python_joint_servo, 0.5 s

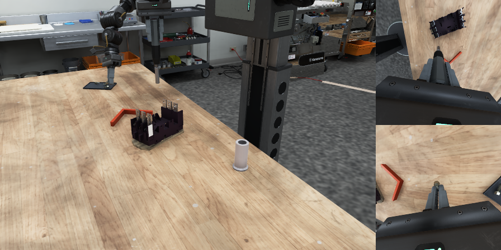R joints 69 66 -93 100 -44 -5 -59, 515 -398 77, 31 31 -90, -1 -94 -33, 5. L joints 120 -4 -111 87 -68 31 68, 507 -12 334, 0 0 -100, 92 -39 0, 29. Torso joints 761. Base. Camera 1113 913 540, -56 -70 -44, -78 63 -1
right.servo_j([1.205, 1.157, -1.627, 1.747, -0.762, -0.092, -1.021])
right.gripper.move(0.005)
left.servo_j([2.102, -0.068, -1.942, 1.520, -1.188, 0.548, 1.194])
left.gripper.move(0.029)
torso.move(0.761)
base.move(0.000, 0.000, 0.000)

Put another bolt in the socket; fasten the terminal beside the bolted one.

right.servo_j([1.068, 1.134, -1.628, 2.004, -0.370, -0.293, -1.284])
right.gripper.move(0.000)
left.servo_j([2.106, -0.067, -1.940, 1.520, -1.190, 0.551, 1.193])
left.gripper.move(0.000)
torso.move(0.760)
